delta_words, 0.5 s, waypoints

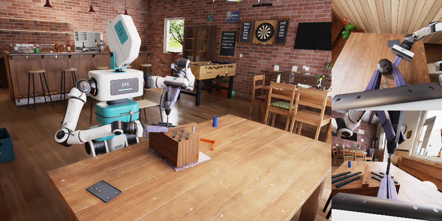R 14 471 1172, 96 11 27, 27 0 -96, 2. L 19 337 1167, -32 82 -47, -83 0 56, 34. Base. Camera 1457, 1 30 96, 100 -4 0

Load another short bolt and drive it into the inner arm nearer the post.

R up 1 open 10 L left 1 tipaway 0 close 10 B500500500
